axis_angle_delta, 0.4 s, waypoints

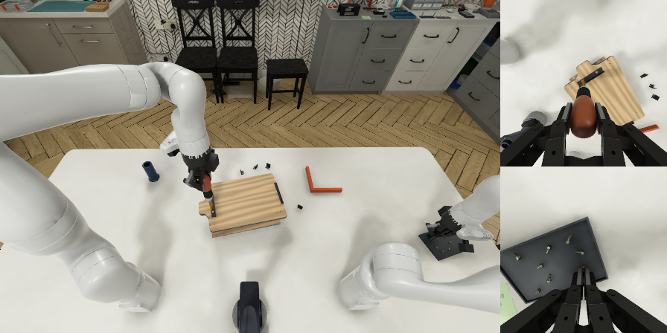R 238 -670 788, 0 0 -100, 8 100 0, 2. L 314 133 1033, -1 0 -100, 93 -37 0, 34. Camera -84 -1 1581, 63 -1 -77, -1 -100 0

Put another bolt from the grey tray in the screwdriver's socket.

right position: 0.0 0.0 0.0; rotation: 0.00 0.89 -0.46 0.1; gripper: 0.0
left position: 3.3 0.8 0.1; rotation: -0.38 0.89 0.26 0.1; gripper: 0.0
